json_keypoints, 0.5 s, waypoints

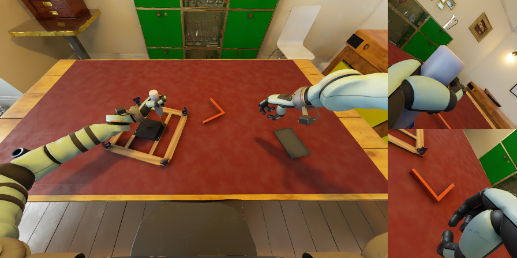R 470 -268 171, 0 0 -100, 82 58 0, 2, tips 15 29 91, 16 50 92, 5 37 62. L 527 95 183, -11 -99 6, -99 10 -6, 0, tips 30 -55 86, 16 -29 60, 4 -29 60. Base. Head 0 46. Camera 167 0 543, 55 0 -84, 0 -100 0
{"right": {"points": [470.2, -267.4, 291.5, 461.5, -273.9, 171.5, 479.2, -261.4, 171.4], "thumb": [14.7, 28.9, 90.8], "index": [15.6, 49.8, 91.8], "middle": [5.1, 36.7, 62.3]}, "left": {"points": [539.9, 214.1, 175.5, 517.2, 96.1, 182.5, 537.0, 94.0, 183.6], "thumb": [30.1, -54.9, 85.5], "index": [16.4, -29.4, 60.1], "middle": [4.3, -28.6, 59.6]}, "base": [0.0, 0.0, 0.000], "head": [-0.002, 0.802]}

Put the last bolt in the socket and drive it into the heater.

{"right": {"points": [470.3, -267.7, 291.4, 461.6, -274.1, 171.4, 479.3, -261.6, 171.4], "thumb": [15.2, 28.9, 90.0], "index": [15.6, 49.7, 91.8], "middle": [4.7, 37.0, 62.4]}, "left": {"points": [540.0, 213.0, 174.1, 517.3, 95.0, 180.8, 537.1, 92.9, 182.0], "thumb": [28.9, -58.8, 83.6], "index": [18.3, -37.4, 46.1], "middle": [3.9, -37.6, 47.6]}, "base": [0.0, -0.1, 0.000], "head": [-0.004, 0.802]}
